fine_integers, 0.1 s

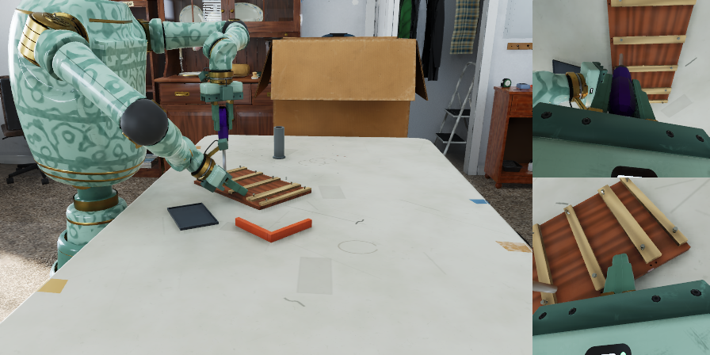R 445 -11 24, 69 41 -60, 51 -86 0, 0. L 383 51 196, 0 0 -100, 82 58 0, 27. Base. Camera 684 -1241 458, -13 94 -30, 99 13 -1
44542,-1114,2450,-25269,-6897,-12596,0,38310,5144,19604,14432,27864,7,2733,0,0,0

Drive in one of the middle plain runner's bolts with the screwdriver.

44441,-1275,1626,-25435,-6909,-12348,5,36474,6652,19763,14500,27923,-9,0,1,-12,0
